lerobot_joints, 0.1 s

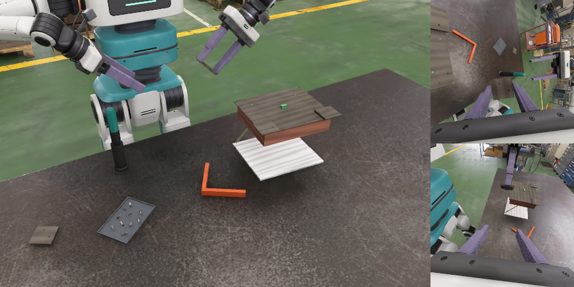R joints 95 68 -91 117 -53 59 -50, 394 -118 317, 0 73 -69, 100 0 0, 78. L joints 112 65 -110 117 -45 53 34, 394 114 319, -1 -73 -69, -2 -69 73, 58. Torso joints 405. Base. Camera 1344 -359 802, -71 37 -59, 46 89 0
{"right_j1.pos": 94.9, "right_j2.pos": 67.7, "right_j3.pos": -90.7, "right_j4.pos": 117.2, "right_j5.pos": -52.9, "right_j6.pos": 58.7, "right_j7.pos": -49.6, "right_grip.pos": 61, "left_j1.pos": 111.7, "left_j2.pos": 65.5, "left_j3.pos": -110.3, "left_j4.pos": 116.7, "left_j5.pos": -45.5, "left_j6.pos": 53.4, "left_j7.pos": 34.2, "left_grip.pos": 45, "t1.pos": 404.7, "forward.pos": 0.0, "left.pos": 0.0, "turn_left.pos": 0.0}

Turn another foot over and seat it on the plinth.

{"right_j1.pos": 101.5, "right_j2.pos": 63.6, "right_j3.pos": -92.3, "right_j4.pos": 117.3, "right_j5.pos": -60.9, "right_j6.pos": 68.0, "right_j7.pos": -39.4, "right_grip.pos": 61, "left_j1.pos": 121.6, "left_j2.pos": 60.5, "left_j3.pos": -115.9, "left_j4.pos": 116.8, "left_j5.pos": -51.9, "left_j6.pos": 59.9, "left_j7.pos": 43.6, "left_grip.pos": 38, "t1.pos": 396.8, "forward.pos": 0.0, "left.pos": 0.0, "turn_left.pos": 0.0}
